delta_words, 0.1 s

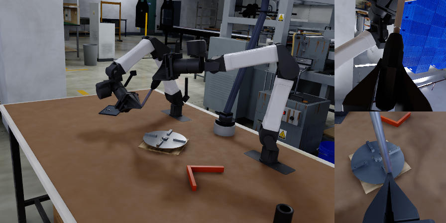R -91 393 1246, 57 48 -67, -68 -18 -71, 0. L -26 258 1212, -88 16 44, -45 -2 -89, 29. Camera 531, 2 31 95, 100 -6 0

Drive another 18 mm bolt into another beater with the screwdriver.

R left 1 near 1 tipleft 1 L up 2 near 1 tipaway 0 close 11
